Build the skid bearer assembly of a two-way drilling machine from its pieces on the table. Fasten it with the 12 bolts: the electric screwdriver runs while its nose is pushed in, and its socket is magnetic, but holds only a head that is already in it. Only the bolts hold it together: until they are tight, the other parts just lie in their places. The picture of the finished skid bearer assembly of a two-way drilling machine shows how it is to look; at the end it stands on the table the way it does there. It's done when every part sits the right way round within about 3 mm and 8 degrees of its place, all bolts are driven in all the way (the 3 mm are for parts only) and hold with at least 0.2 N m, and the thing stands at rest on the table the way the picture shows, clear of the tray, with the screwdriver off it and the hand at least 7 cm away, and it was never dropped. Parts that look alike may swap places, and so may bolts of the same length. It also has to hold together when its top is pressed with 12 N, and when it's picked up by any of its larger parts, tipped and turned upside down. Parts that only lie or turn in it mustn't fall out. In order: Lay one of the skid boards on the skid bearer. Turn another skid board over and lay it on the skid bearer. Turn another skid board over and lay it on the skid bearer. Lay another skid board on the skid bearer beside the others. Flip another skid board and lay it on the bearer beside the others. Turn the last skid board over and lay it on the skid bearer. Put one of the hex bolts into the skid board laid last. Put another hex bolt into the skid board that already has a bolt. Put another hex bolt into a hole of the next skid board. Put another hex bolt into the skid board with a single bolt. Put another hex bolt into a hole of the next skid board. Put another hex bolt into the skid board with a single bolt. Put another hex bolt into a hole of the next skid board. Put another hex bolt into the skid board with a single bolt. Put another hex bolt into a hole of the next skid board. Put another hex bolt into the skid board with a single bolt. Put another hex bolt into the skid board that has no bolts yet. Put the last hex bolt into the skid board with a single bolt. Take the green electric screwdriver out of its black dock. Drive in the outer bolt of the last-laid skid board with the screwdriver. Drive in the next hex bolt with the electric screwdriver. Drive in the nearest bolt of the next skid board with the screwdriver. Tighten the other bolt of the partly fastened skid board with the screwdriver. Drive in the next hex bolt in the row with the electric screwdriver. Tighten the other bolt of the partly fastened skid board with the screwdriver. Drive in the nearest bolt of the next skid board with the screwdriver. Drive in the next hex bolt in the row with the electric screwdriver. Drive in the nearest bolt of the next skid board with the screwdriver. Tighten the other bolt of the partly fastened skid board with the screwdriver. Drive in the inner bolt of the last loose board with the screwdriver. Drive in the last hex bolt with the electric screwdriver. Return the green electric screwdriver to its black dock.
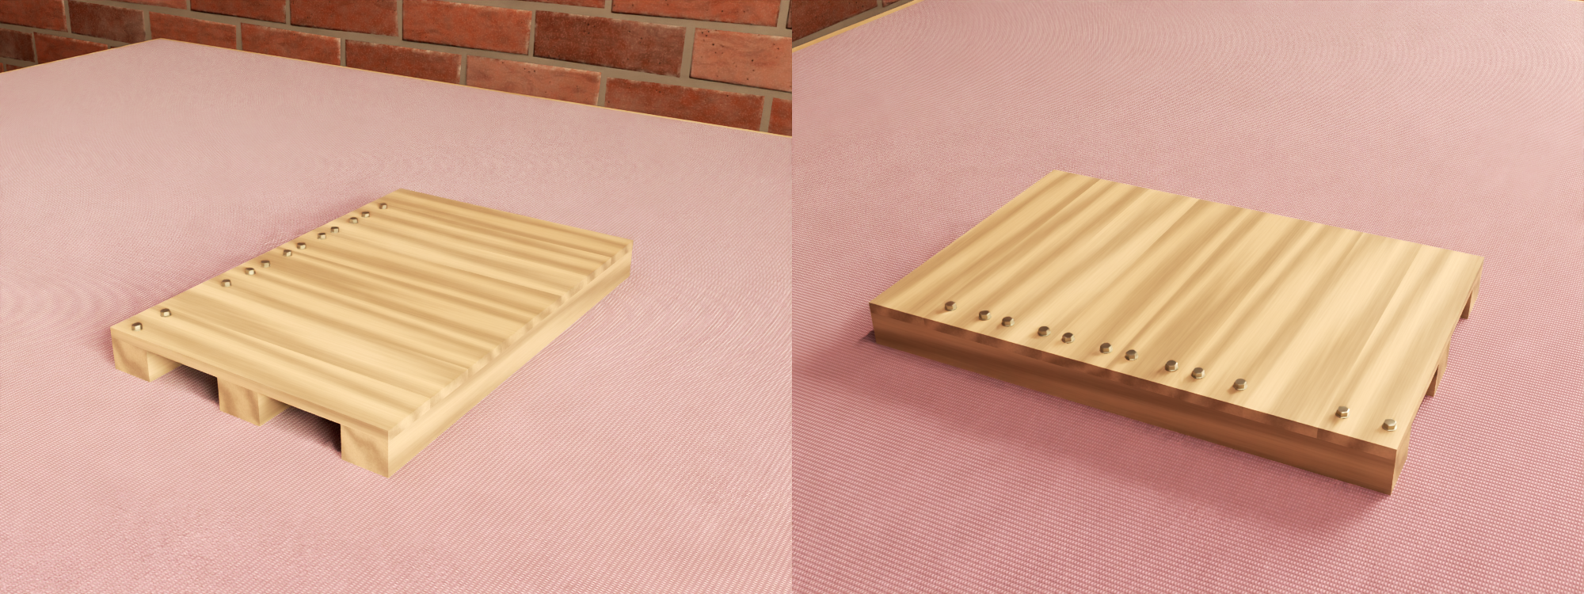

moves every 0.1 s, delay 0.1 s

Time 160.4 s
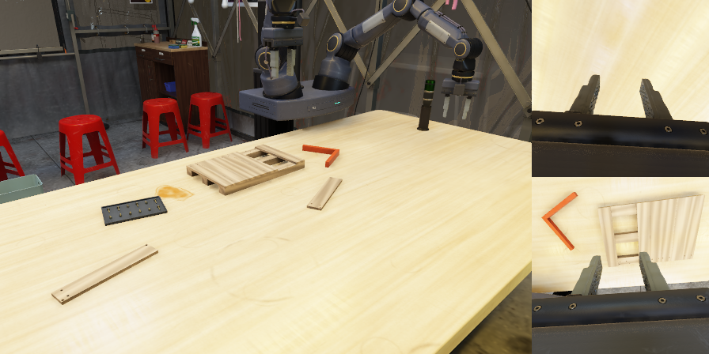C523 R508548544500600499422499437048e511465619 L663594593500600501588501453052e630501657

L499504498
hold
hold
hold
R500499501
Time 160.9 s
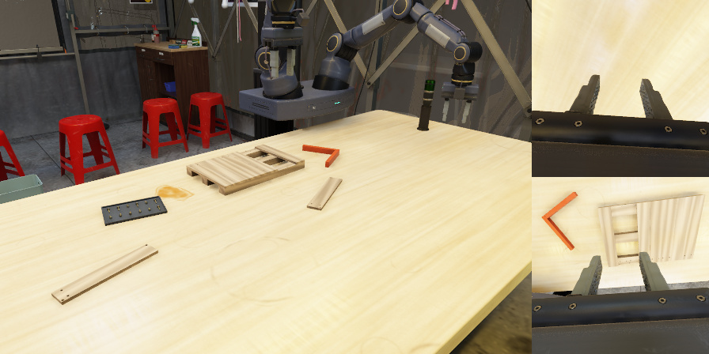C523 R508548544500600499422499437048e511465619 L662596592500600501590501457052e630504654

B500499500
B500494500
B500487500
B500480500
B500473500
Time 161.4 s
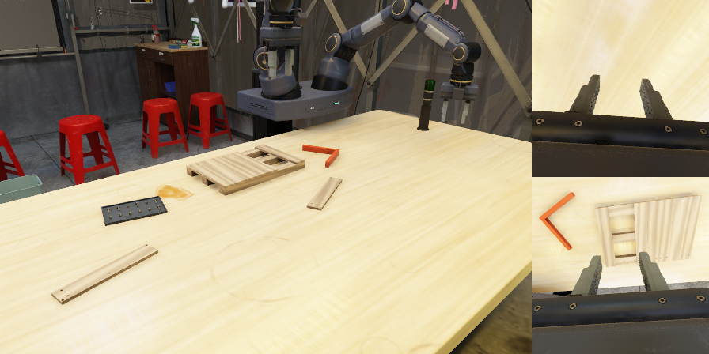C523 R506548542499600499422499437048e509465618 L660596590499600501590501456052e628504653

B500466500
B500459500
B500454500
B500448500
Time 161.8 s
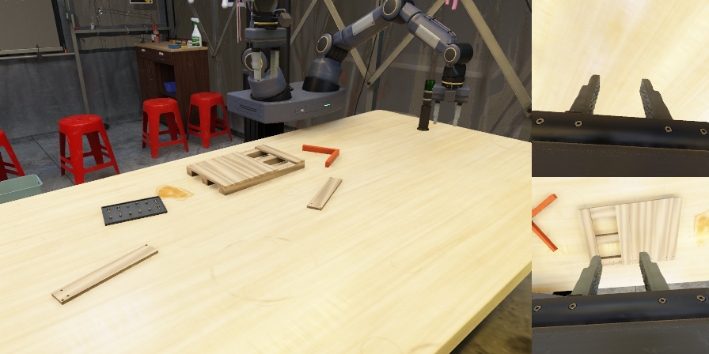C523 R494548533499600499422499437048e499465609 L648596580499600501590501456052e617504645

B500442500
B500438500
B500434501
B501433500
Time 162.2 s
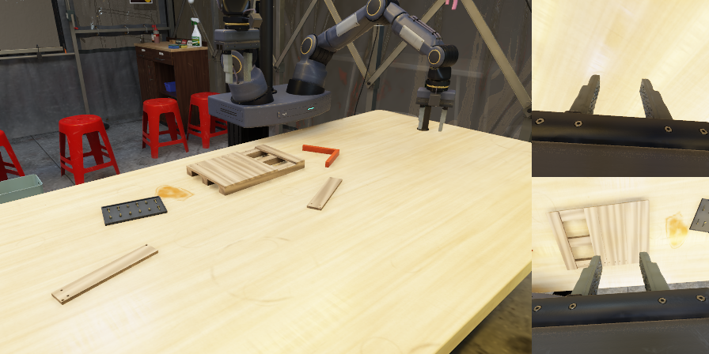C523 R475548517500600499422499437048e480465595 L629596565500600501590501457052e599504630

B501428500
B500426500
B500425501
B500425500
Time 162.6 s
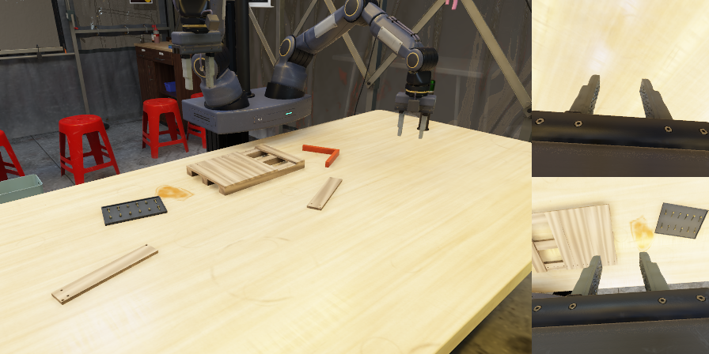C523 R451548498500600499422499437048e458465576 L606596546500600501590501457052e576504612

B500423500
B500424500
B501425500
L500499501 B500428500
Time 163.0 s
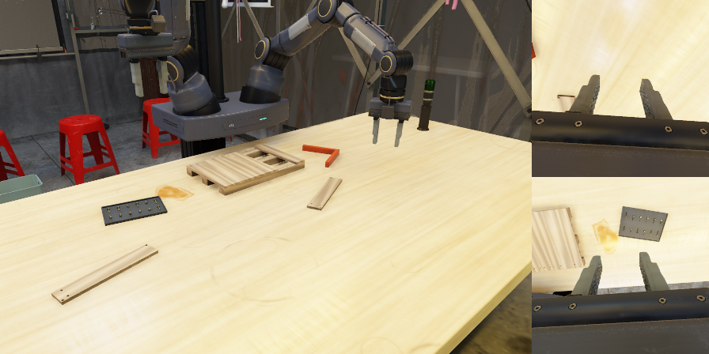C523 R427548479500600499422499437048e433465557 L581596527500600501590501457052e551504592

B500432500
R500498502500500500500 B500435500
B500438500
R500500501 B500443500
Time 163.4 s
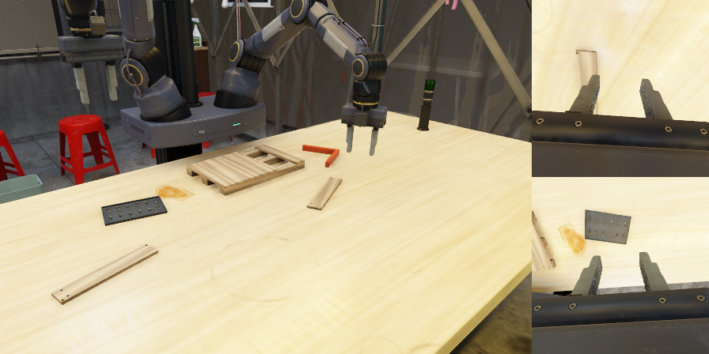C523 R404548461500600499422499437048e410465538 L559595509500600501590501457052e528504574

B500447501
B500453501
B500460500
B500465500
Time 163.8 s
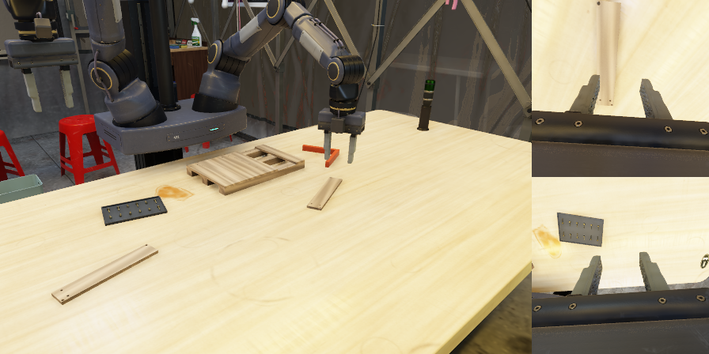C523 R388548447500600499422499437048e393465524 L542595496500600501590501457052e511504560

B500471500
B500477500
B501485500
B501492500
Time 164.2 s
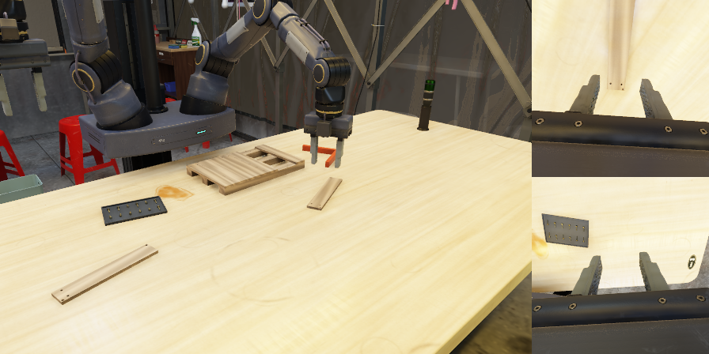C523 R379548440500600499422499437048e383465516 L533595489500600501590501457052e501504552

hold
hold
hold
hold
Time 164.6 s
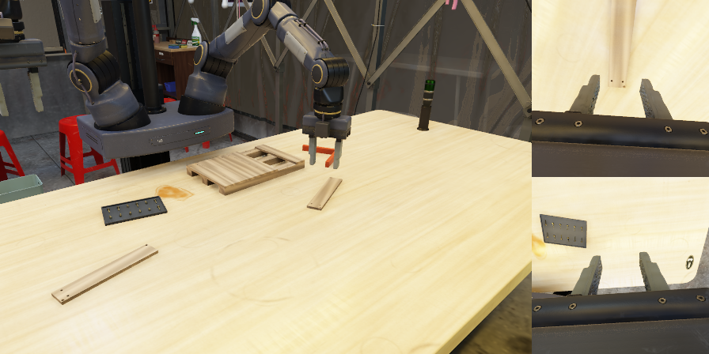C523 R378548440500600499422499437048e381465515 L533596488499600501590501457052e499504551

hold
hold
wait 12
L499497500
L498495499
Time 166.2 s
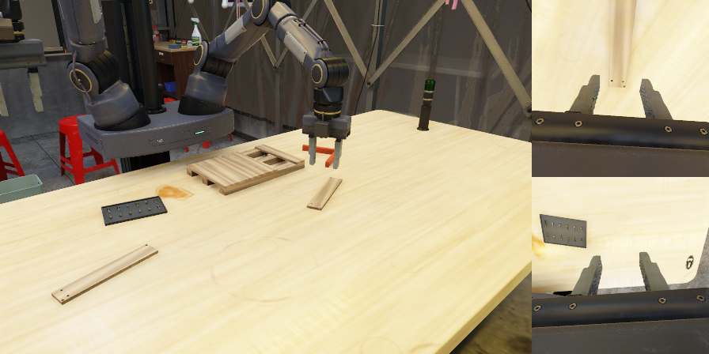C523 R378548440500600499422499437048e381465515 L533595488500600501590501457052e499504551

L497496498
L496499498
L497504499
L499508499499500499500
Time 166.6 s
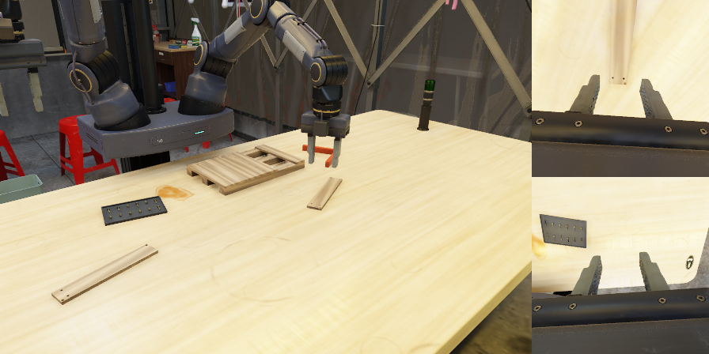C523 R378548440500600499422499437048e381465515 L531595487500600501590501457052e499504550

L500509500
L500507501500500500500
hold
hold
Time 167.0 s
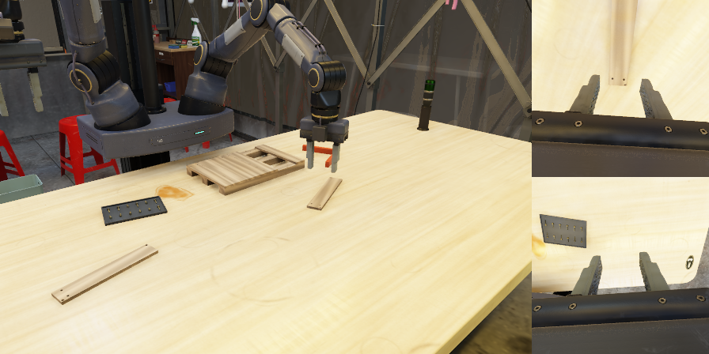C523 R378548440500600499422499437048e381465515 L531598486500600500590500457052e499505549

hold
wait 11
L500500501
L501503503
L502507506
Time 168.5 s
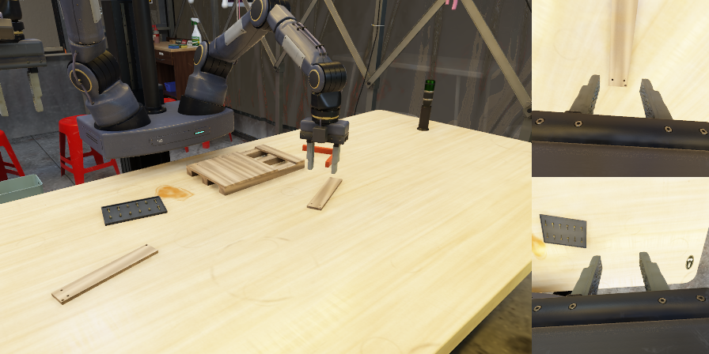C523 R378548440500600499422499437048e381465515 L531598486500600500590500457052e499505549

L504514512
L506520517
L508526521499500500500
L509529521
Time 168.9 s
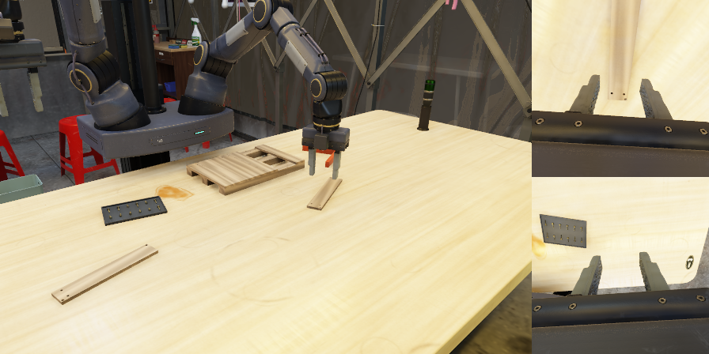C523 R378548440500600499422499437048e381465515 L533605491500600500590500457052e501506550

L508529519
L505524513
L503518507
L501513503
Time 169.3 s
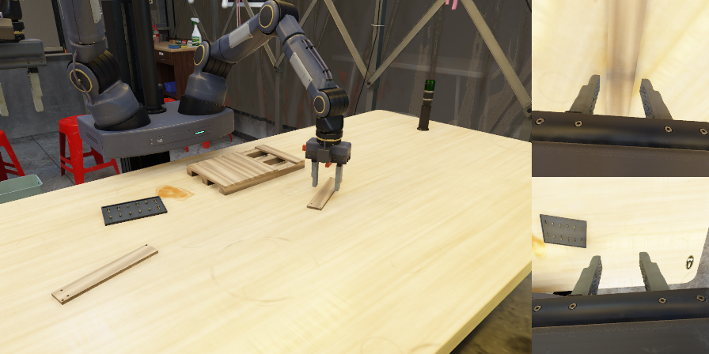C523 R378548440500600499422499437048e381465515 L536617498500600500590500457052e505509552

L500508501
L499504501
hold
L499500501
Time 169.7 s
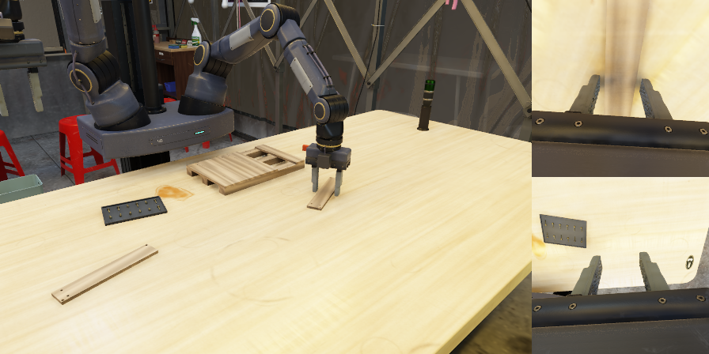C523 R378548440500600499422499437048e381465515 L537620498500600500590500457052e505512551

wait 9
L500499501500500500481
hold
hold
hold
hold
hold
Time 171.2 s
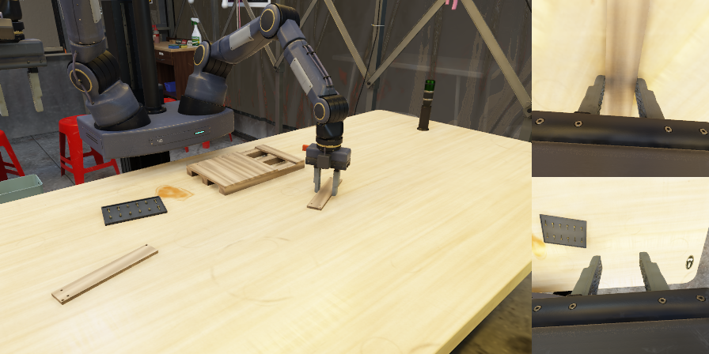C523 R378548440500600499422499437048e381465515 L537620498500600500590500457038e505512551

hold
L500500501500500500492
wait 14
R501499502500499500500 L500499501
R505499505501495501500 L500496501
R512499510502489501500 L500491501
R520500516503482501500 L499484501499500500500
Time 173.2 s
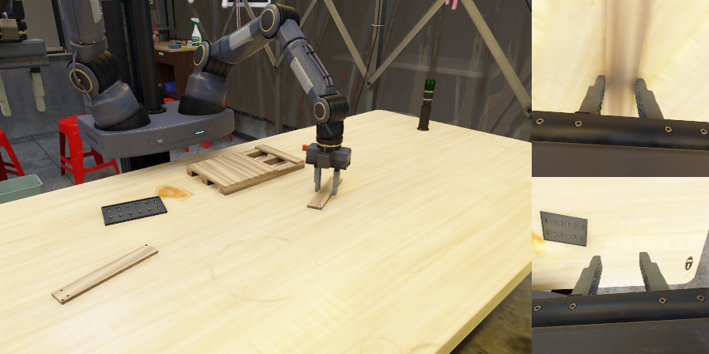C523 R380548441499600500425499433048e381465515 L537619498500600500590500457038e505512551

R527500521504476500504 L497478501499502501500
R535499525506470497500 L494470500497505502500
R540498528508469492500 L490464500495509504500
R541498529509470487500e496500499 L485458500492513508500
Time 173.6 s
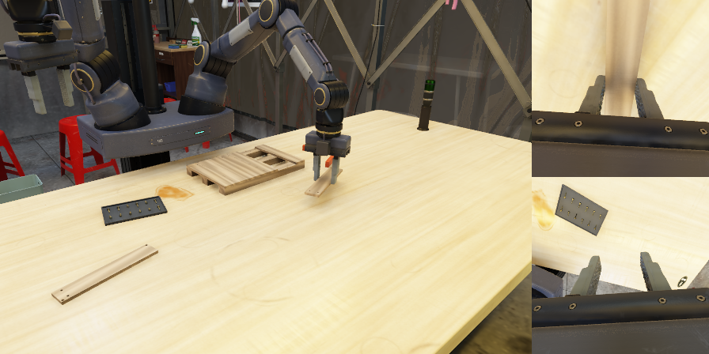C523 R393548449500600507455507411052e380464518 L535609498498600497588500452038e505506554

R541497530510474483500 L480455501488514511500
R543497530510477480500 L476451500485514514500e515480541
R544497530510479478500 L473447500482513517500
R544497529509482476500 L472447500481511519500
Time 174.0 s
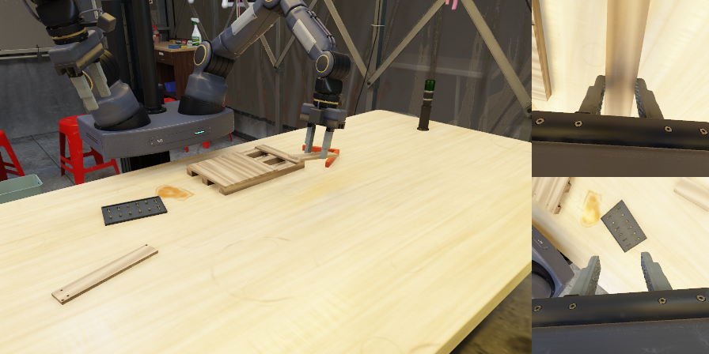C523 R410547461519595524494526404052e377464517 L526590498480596481576504435038e508495568

R543497528508484475500 L472448500480508520500
R542496528508487473500 L472449500480506520500
R540499527507489472500e505505490 L470453501480505521500
R539503526507490471500 L464459501480504522500
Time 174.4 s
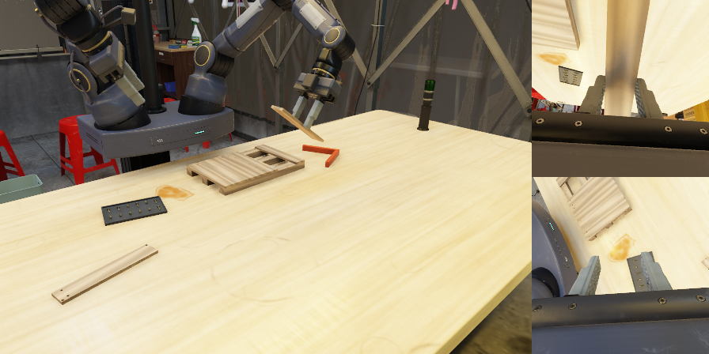C523 R428546472543580541526533409052e376465514 L515569498453579461567504426038e513490585

R537510524507491470500 L459468501479503522500
R533518521507493469500 L452478502479502522500
R530525519507496468500 L447487504480501522500
R528528518507497467500 L445491505481501522500
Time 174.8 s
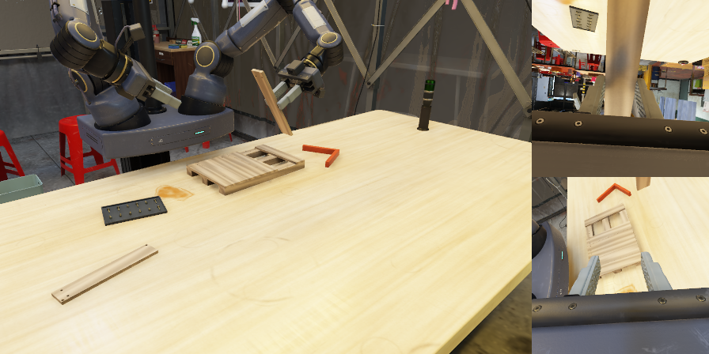C523 R444551482566551555551524417052e381469506 L497557499431547445563502423038e518492597

R526529517507498467500 L447492506481501521500e525538517
R522525514506498470500e526544455 L454493504484500519500
R517521512506499474500 L462494504487500516500
R511514508504499482500 L474495503491500511500
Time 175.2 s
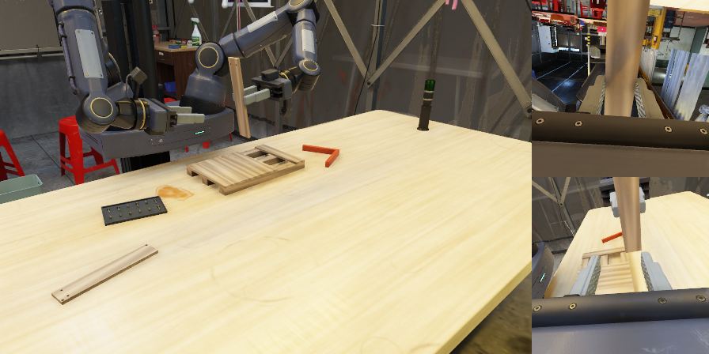C523 R454562489578513562561506421052e390484488 L477554500422511438562501422038e527505604

R505509505503499489500 L484497503494500507500
R502503503 L492498502
hold
hold
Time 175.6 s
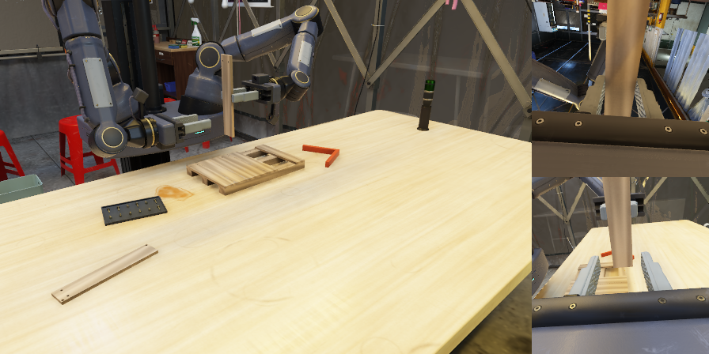C523 R457566490578499563563500422052e394494480 L471553501422500438562501422038e531514605

hold
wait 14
R501499502
R504499505
R510498509
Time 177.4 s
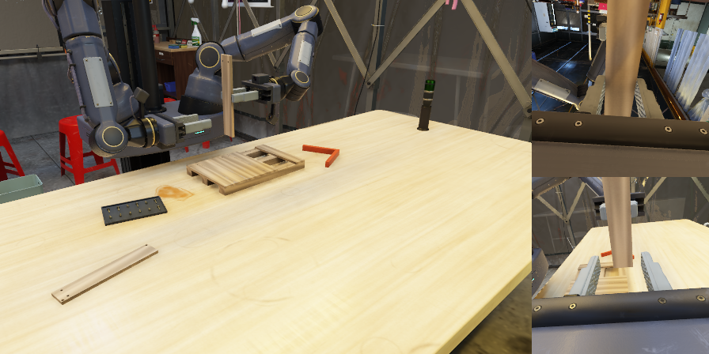C523 R457566491578500563563500422052e394494480 L471553501422500438562501422038e531514604

R517496514
R521495517
R522495519e513496509
R520495517
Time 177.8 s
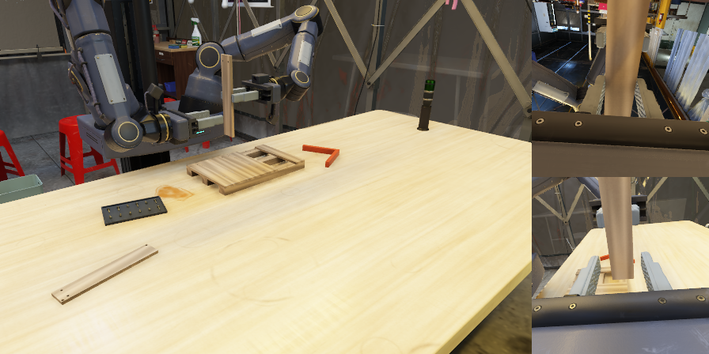C523 R465564496578500563563500422052e397493482 L471553501422500438562501422038e531514604

R515497513
R509499508500500500500
R504499505
R502499503
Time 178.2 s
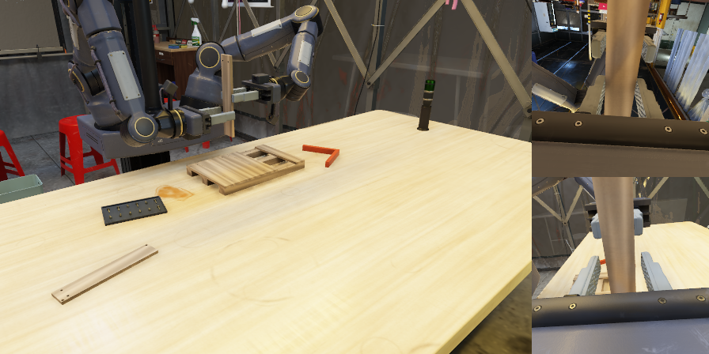C523 R471563501578500563563500422052e401492484 L471553501422500438562501422038e531514604

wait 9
R499500500500500500482
hold
hold
R499499501
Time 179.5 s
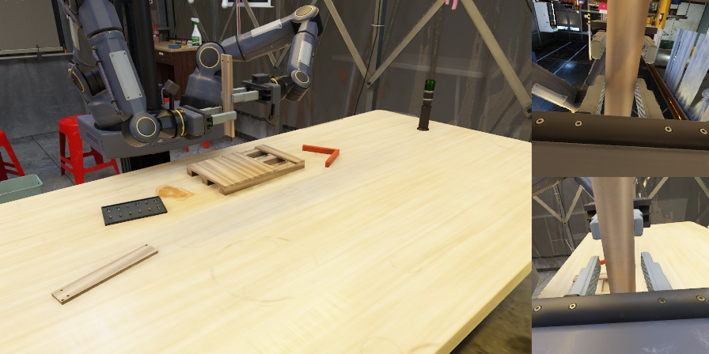C523 R471564501578500563563500422052e401492484 L471553501422500438562501422038e531514604

hold
R500499501500500500493
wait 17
L499500501500500500515
hold
hold
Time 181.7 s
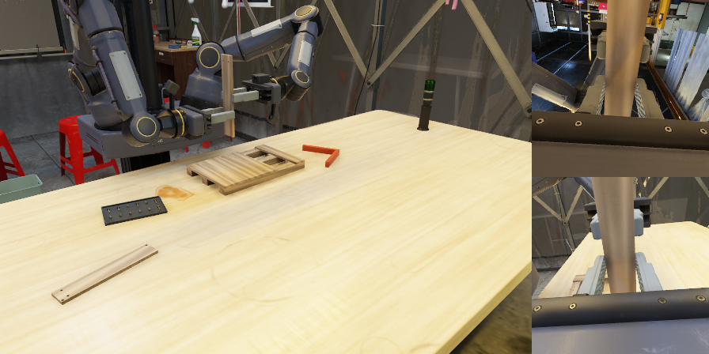C523 R471564502578500563563500422038e401492485 L471553501422500438562501422038e531514605

R499499500
L499499500
L499499500
hold
hold
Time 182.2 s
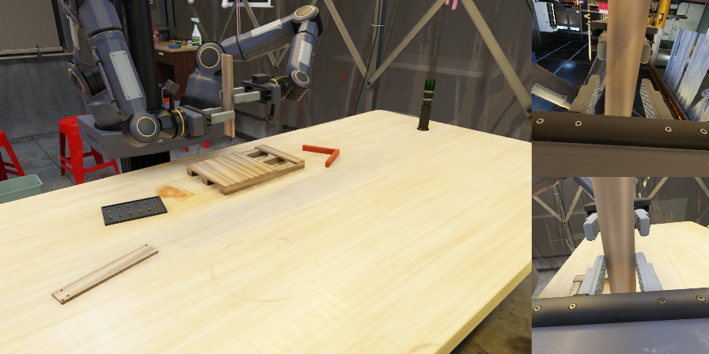C523 R471563501578500563563501422038e401492485 L471553501422500438562501422053e531514605

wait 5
R496499499 L507499507
R492499496 L519499517
R489500492 L530499526
R488500491 L535498531
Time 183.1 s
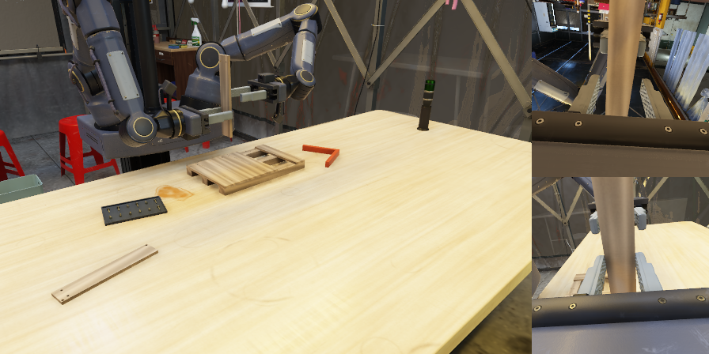C523 R470563500578500563563501422038e400492484 L476553505422500438562501422053e530513608

R492500496499498501500 L528497526501501498500
R499501505497495504500 L515495516504502495500
R508502515493490507500 L508490510508504489500
R513503524489484511500 L510485513512506484500
